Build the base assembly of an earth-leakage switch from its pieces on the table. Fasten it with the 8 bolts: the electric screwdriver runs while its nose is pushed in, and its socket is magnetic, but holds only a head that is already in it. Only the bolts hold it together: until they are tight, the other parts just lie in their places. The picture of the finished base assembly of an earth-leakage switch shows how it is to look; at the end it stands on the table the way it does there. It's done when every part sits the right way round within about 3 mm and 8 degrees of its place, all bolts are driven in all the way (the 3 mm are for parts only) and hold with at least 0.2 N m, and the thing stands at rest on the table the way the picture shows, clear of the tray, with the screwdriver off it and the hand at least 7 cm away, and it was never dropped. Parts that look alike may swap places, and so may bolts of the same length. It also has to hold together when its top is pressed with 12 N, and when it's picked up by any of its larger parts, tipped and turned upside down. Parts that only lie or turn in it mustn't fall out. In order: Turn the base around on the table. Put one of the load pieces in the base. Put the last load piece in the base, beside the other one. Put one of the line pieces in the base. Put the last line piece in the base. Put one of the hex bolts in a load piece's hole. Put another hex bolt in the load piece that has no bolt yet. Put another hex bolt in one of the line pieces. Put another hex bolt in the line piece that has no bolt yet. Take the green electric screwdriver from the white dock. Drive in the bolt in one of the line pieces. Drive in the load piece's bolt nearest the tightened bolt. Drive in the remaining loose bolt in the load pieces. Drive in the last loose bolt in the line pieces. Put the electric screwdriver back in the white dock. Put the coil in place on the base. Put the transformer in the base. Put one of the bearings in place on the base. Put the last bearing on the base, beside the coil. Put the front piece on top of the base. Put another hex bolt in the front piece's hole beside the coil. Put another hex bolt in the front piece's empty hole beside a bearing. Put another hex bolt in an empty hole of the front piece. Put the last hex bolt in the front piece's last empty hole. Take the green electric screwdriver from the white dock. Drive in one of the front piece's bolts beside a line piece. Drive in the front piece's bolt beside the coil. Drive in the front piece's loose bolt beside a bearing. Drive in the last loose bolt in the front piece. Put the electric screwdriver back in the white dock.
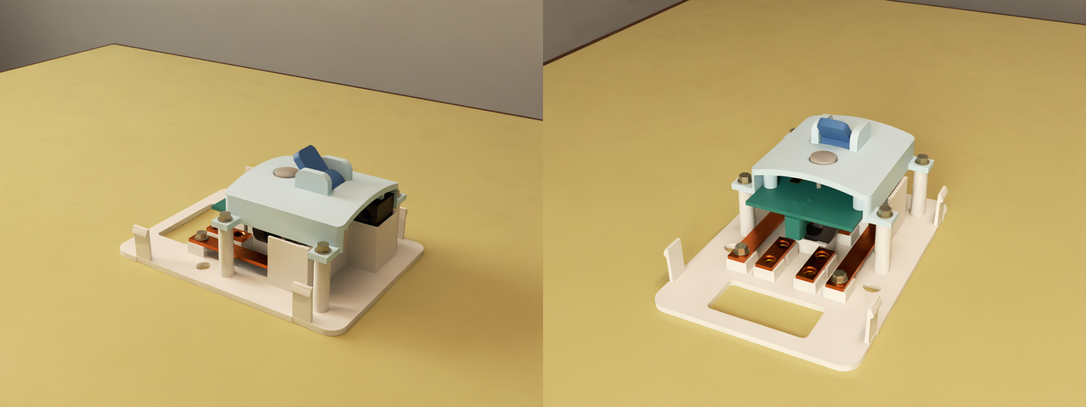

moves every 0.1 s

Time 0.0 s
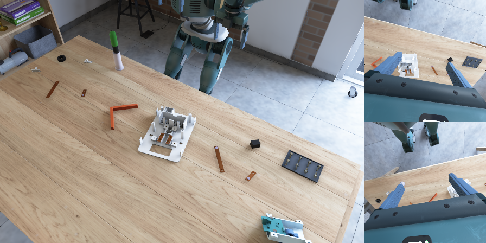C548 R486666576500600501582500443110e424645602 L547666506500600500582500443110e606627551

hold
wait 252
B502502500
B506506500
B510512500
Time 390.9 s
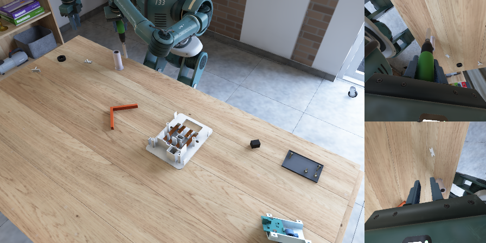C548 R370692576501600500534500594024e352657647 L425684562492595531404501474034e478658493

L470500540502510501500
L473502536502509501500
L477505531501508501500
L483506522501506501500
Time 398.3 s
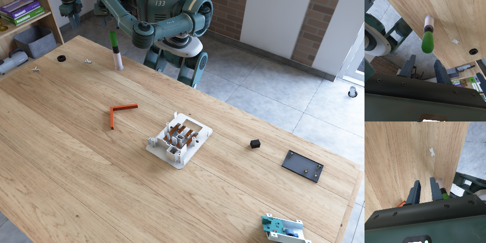C548 R370692576501600500534500594024e352658647 L411692581496594535400499491047e461660508

L500500500
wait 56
L502500499500501500493
L505500496
L511501490499502500500
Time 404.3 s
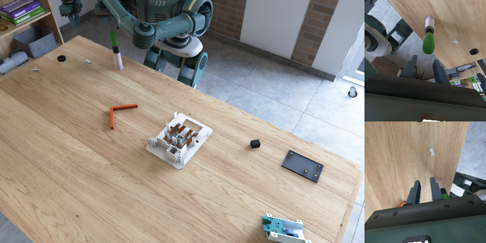C548 R370692576501600500534500594024e352658647 L412692580497594534400499492040e462660507

L519502484498504501500
L527503478498507502500
L534504472498509503500e528510473
L539505468498509503500
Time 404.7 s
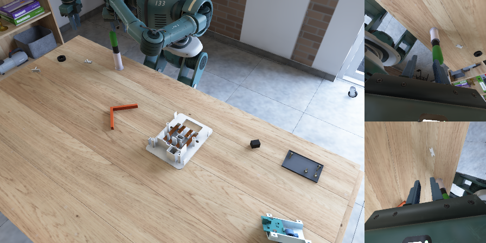C548 R370692576501600500534500594024e352658647 L425693570497595532400496502040e470662498

L541506466497509503500
L541508465497510502500
L541508466497511502500
L541508466497510502500
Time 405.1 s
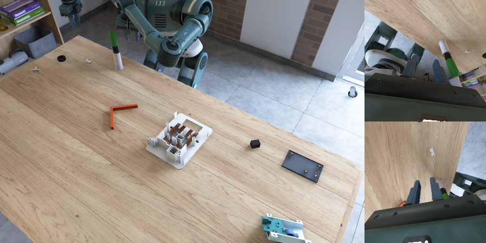C548 R370692576501600500534500594024e352658647 L442696556497596529402492517040e488666487

L542509466497510502500
L542510466497510502500
L542510466497511502500
L542510466497511501500
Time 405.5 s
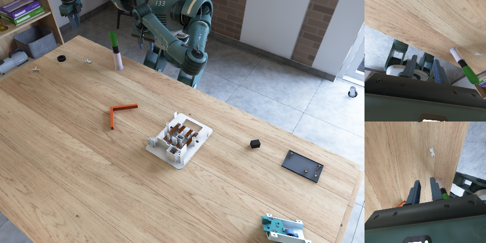C548 R370692576501600500534500594024e352658647 L460700542497597525406489532040e511671481

L542511466497510501500
L541511466497510502500
L541511465497510502500
L541511465497510501500
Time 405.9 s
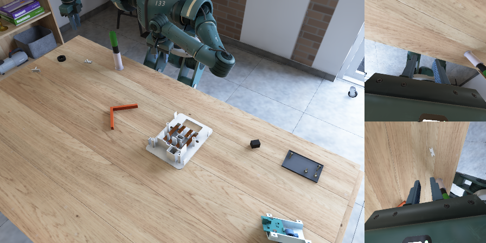C548 R370692576501600500534500594024e352658647 L478705527498598522412488545040e540675483

L542511466497510501500
L542512467497510501500
L542512467497510501500
L541512466497511501500
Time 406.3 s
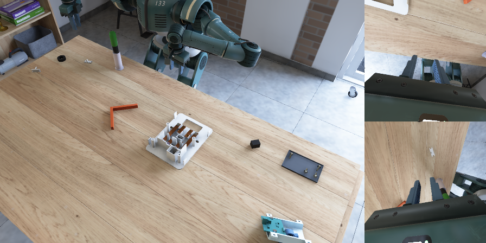C548 R370692576501600500534500594024e352658647 L496710513499598518419488558040e567673496

L541512466497511502500
L540512466497510501500
L540512466497510501500
L539512466497511501500
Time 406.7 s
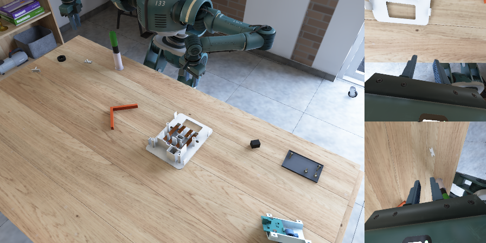C548 R370692576501600500534500594024e352658647 L513715499499599515429489570040e584665513

L540512467497511501500
L540513467497510501500
L541513467497510501500
L540513467497511501500
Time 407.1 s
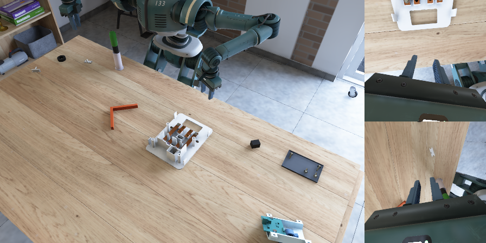C548 R370692576501600500534500594024e352658647 L530721485499599512441490580040e589658524

L540513466496511501500e505497510
Re500500500 L540514466497510500500
L540515466497510500500e500499502
L540516467497510500500
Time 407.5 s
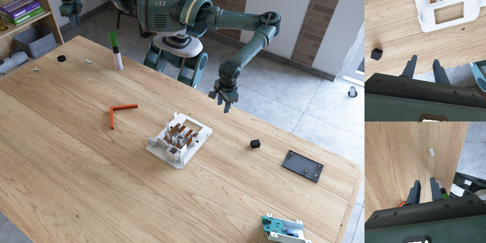C548 R370692576501600500534500594024e352658647 L547727471500600508453493588040e591658527

L539514467497510500500
L539516467497510500500
L539517468497511500500
L539517468497510500500
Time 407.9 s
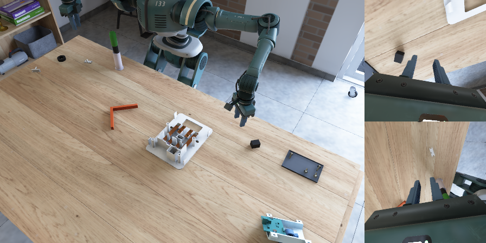C548 R370692576501600500534500594024e352658646 L565734458500600504467496594040e589658524

L538517468497510500500
L534516471497509500500
L527514476498507500500
L519511483499505500500
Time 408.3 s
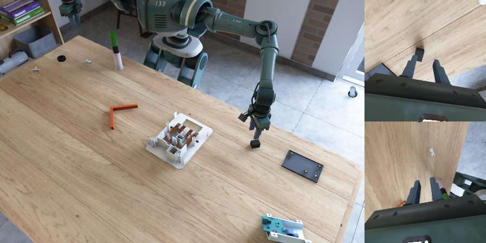C548 R370692576501600500534500594024e352658646 L578740447500600501478499598040e587663518

L512507489499504500500
L506503494
L502501497
hold
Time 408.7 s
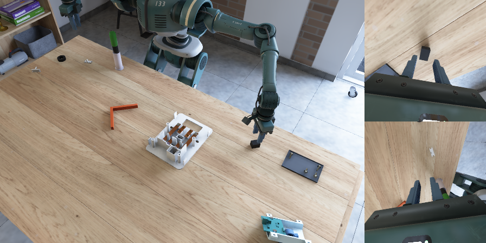C548 R370692576501600500534500594024e352658646 L581741444500600501481499598040e585665516

hold
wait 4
L500501500
L500505500
L499511499500500499500
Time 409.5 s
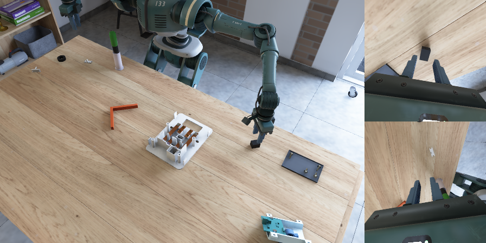C548 R370692576501600500534500594024e352658646 L581742444500600500481500598040e585665516

L499516499
L499518499
L500517500
L500514500
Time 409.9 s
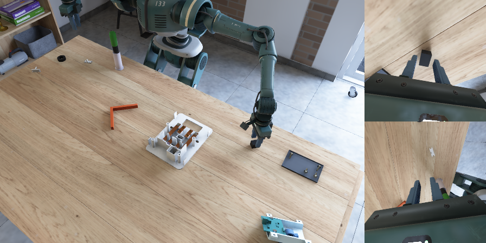C548 R370692576501600500534500594024e352658646 L581749444501600501480500598040e584667513

L500510500
L501506500
hold
hold
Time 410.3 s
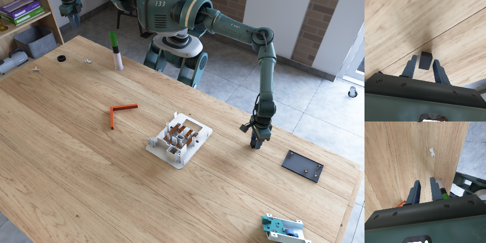C548 R370692576501600500534500594024e352658646 L581752444501600500481500598040e583668513

L500500500500500500460
hold
hold
hold
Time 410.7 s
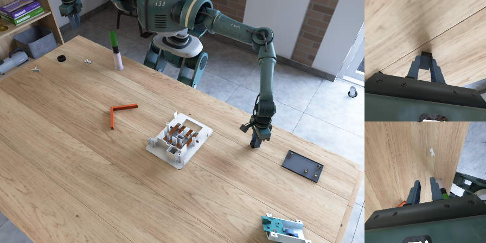C548 R370692576501600500534500594024e352658646 L581752444501600500481500598025e583668513

hold
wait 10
L499498500
L499496500
L499490500
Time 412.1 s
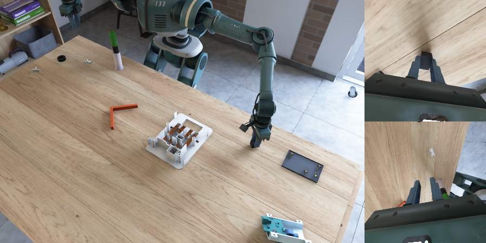C548 R370692576501600500534500594024e352658646 L581751444501600500481500598024e583667513

L499483500500498500500
L494477498500494500500
L487474497500490500500
L479475496500485500500
